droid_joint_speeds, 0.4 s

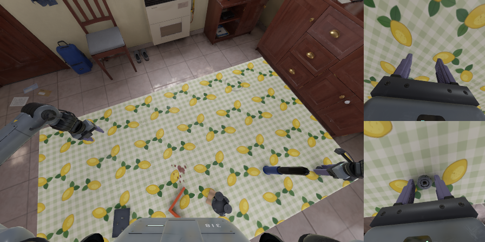R joints 23 89 -69 57 -49 22 -135, 207 -787 15, 0 0 -100, 37 -93 0, 50. L joints 51 76 -68 94 -75 -10 -30, 398 501 62, -1 -1 -100, 71 -70 0, 60. Torso joints 484. Base. Head 0 69. Camera 216 0 751, 36 0 -93, 0 -100 0

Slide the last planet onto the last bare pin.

[0.00, 0.00, 0.00, 0.00, 0.00, 0.00, 0.00, 0.89, 0.00, 0.00, 0.00, 0.00, 0.00, 0.00, 0.00, 0.36, 0.000, 0.000, 0.000, 0.000, 0.00, 0.00]
